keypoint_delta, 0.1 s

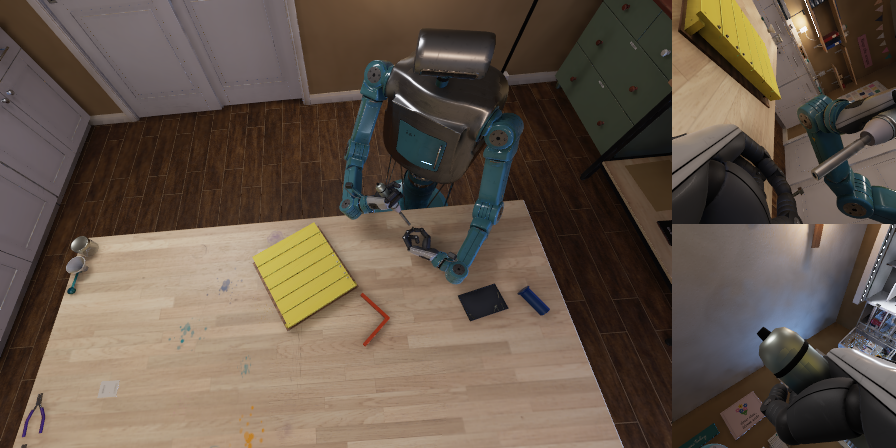R 174 887 593, 79 -37 48, 30 -46 -84, 0, tips 35 64 103, 20 37 68, 5 37 68. L 228 1059 515, -16 -17 97, 94 -32 10, 0, tips 18 -40 106, 19 -52 108, 7 -45 63. Base. Camera 1157, -5 89 45, 100 6 0

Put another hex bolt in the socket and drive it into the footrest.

R503503498501502500502502500t500501499i502508489m501509489 L498501502501498499500498499t501496498i501504498m500500501
